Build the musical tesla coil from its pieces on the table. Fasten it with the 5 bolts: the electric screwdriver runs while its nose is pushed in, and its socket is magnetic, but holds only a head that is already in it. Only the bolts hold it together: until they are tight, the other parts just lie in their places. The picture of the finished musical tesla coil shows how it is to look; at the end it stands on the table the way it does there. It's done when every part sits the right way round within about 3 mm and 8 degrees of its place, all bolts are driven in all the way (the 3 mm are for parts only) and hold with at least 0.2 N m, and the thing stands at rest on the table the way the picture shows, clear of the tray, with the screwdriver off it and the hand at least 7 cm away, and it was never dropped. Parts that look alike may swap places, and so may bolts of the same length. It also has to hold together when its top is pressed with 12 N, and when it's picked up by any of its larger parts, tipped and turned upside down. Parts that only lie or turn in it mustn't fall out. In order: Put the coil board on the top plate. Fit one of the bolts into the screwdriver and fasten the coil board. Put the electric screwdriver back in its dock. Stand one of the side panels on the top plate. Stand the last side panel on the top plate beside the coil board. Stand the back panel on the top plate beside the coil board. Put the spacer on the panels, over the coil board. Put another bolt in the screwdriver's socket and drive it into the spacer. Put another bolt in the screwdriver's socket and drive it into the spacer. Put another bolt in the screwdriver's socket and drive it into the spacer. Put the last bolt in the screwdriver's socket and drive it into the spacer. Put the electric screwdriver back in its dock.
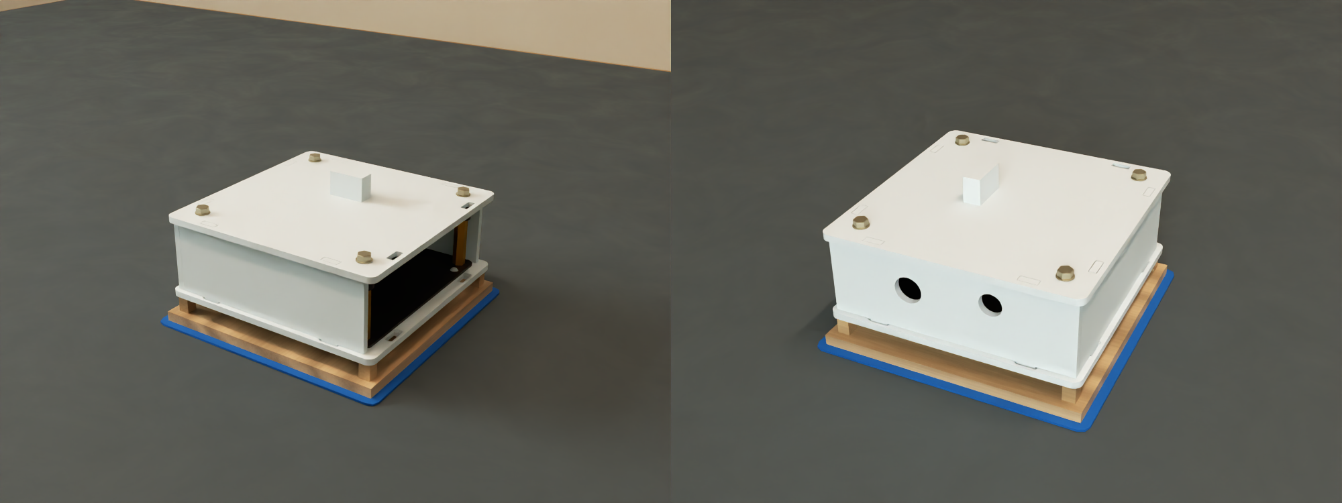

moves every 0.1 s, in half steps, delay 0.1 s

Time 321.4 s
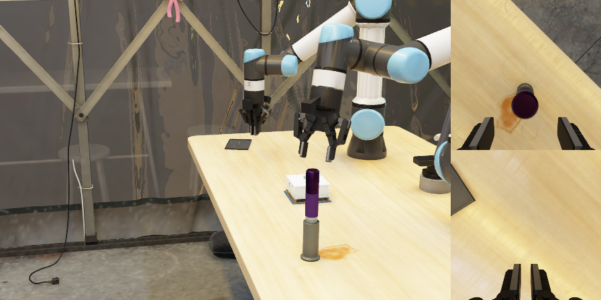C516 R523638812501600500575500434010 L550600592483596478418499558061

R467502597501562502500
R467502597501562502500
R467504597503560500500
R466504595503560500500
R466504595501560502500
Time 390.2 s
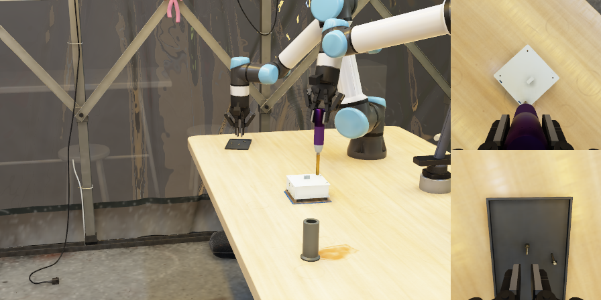C516 R511651854500600501401500515010 L569604709482595476418499557032

R500512500500496500500
R500510500500496500500
R499510498500496500500
R499512498500496500500
R500512500500496500500
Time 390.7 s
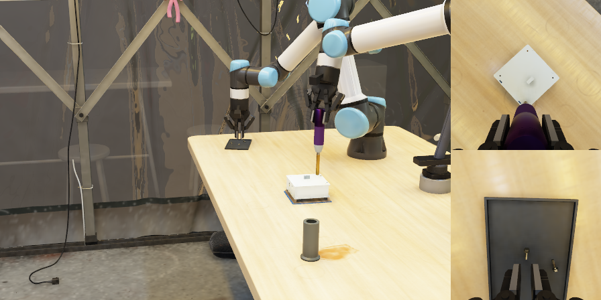C516 R511654854500600501401500511010 L569604709482595476418498557032

R500512500
R500512500500498500500
R500512500
R500510500
R500510500
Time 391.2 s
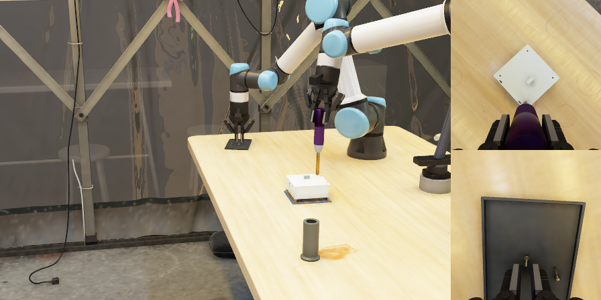C516 R511657854500600501400500509010 L569604709482595476418498557032

R500508500
R500508500
R500506500
R500504500
R500504500
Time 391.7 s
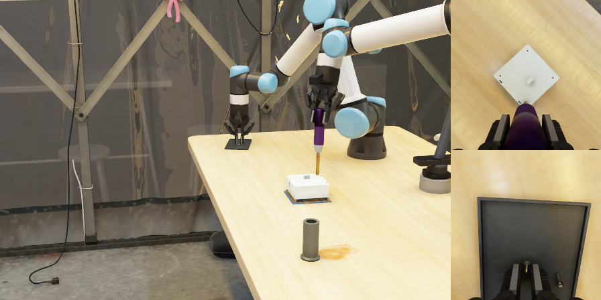C516 R511660854500600501400500509010 L569604709482595476418498557032

R500500500500500500497
hold
hold
hold
hold
